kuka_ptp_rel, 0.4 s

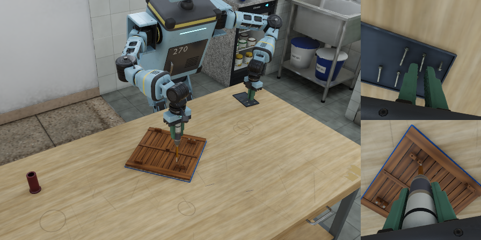R joints 103 46 -81 65 -96 91 18, 602 -397 205, 1 0 -100, 2 -100 0, 31. L joints 102 65 -121 123 -116 61 155, 339 311 30, 0 0 -100, 100 -1 0, 12. Torso joints 458. Base. Camera 1628 -1096 1143, -67 47 -57, 56 83 3

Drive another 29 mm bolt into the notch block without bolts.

R: PTP_REL {A1 -0.04, A2 -0.17, A3 -0.02, A4 -0.33, A5 -0.02, A6 -0.07, A7 -0.15}
R: GRIP(1.4)
L: PTP_REL {A1 -0.31, A2 -0.20, A3 -0.05, A4 -0.37, A5 -0.18, A6 -0.29, A7 -0.01}
